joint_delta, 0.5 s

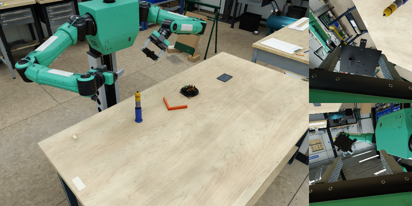R joints 64 65 -60 87 -19 98 94, 514 -319 423, -43 89 -14, -90 -43 0, 84. L joints 74 38 -69 125 -99 47 -129, 478 -50 408, 15 -85 -51, 63 48 -62, 83. Torso joints 697. Base. Camera 1381 -869 960, -59 56 -59, 69 73 0

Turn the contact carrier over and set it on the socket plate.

R513503483500506498496500 L552505448514397636727490 T498 B500500500
